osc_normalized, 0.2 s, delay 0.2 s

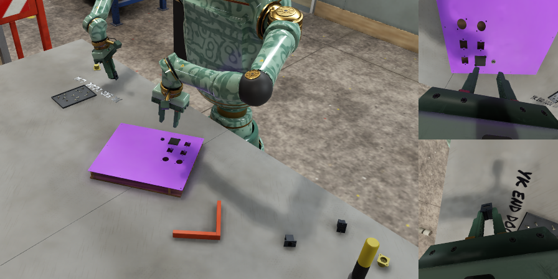R 291 -413 52, -12 21 -97, 86 50 0, 18. L 391 61 122, 0 -12 -99, 38 -92 11, 40. Base. Camera 1137 946 972, -57 -53 -63, -71 71 4

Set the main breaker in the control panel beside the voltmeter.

[0.066, 0.175, 0.080, 0.104, 0.014, -0.065, 0.99, 0.071, -0.068, 0.138, -0.164, -0.072, -0.200, 0.22, 0.000, 0.000, 0.000]
